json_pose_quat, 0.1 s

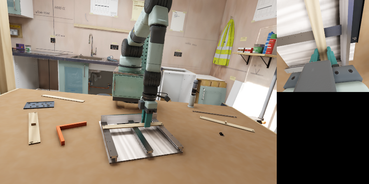R 356 68 804, 1 0 -100, -96 -28 -1, 29. Camera 1062 -43 1160, -96 8 -27, 5 99 11
{"arm": {"position": [0.356, 0.068, 0.804], "rotation": [0.001, -0.801, 0.598, -0.004], "gripper": 0.029}}

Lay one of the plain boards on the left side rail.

{"arm": {"position": [0.356, 0.068, 0.802], "gripper": 0.001}}
